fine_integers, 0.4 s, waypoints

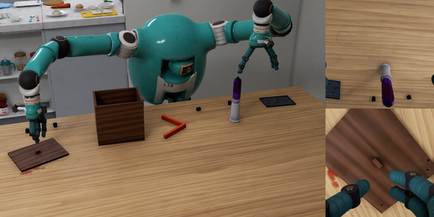R 471 -657 842, 0 1 -100, -95 32 1, 24, tips 0 -21 145, 12 20 147, -12 20 147. L 541 205 1049, 0 0 -100, 0 -100 0, 126, tips 0 75 145, 12 -74 147, -12 -74 147. Base. Camera 1937 -558 1650, -86 23 -45, 26 96 -1
47059,-65661,84192,-18368,25457,156,2396,0,-2122,14533,1151,1984,14674,-1152,1984,14673,54077,20528,104934,-31366,-40,-65,12610,0,7514,14544,1152,-7407,14654,-1152,-7407,14654,0,0,0

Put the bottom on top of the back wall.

47002,-66302,79220,-19636,24520,24,2412,0,-2146,14496,1151,2050,14612,-1152,2050,14612,54088,20532,104940,-31366,-42,-60,12610,0,7514,14544,1151,-7407,14654,-1151,-7407,14654,1,2,0
